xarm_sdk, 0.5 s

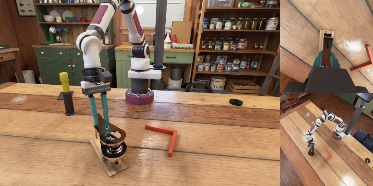R 428 -79 110, 12 11 -99, -65 76 0, 23. Camera 861 99 395, -92 -10 -38, -12 99 1
arm.set_servo_cartesian([428.4, -78.7, 109.9, 179.8, 9.6, -139.2])
arm.set_gripper_position(248)

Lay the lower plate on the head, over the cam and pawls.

arm.set_servo_cartesian([428.9, -78.0, 104.0, 179.9, 9.9, -139.1])
arm.set_gripper_position(0)
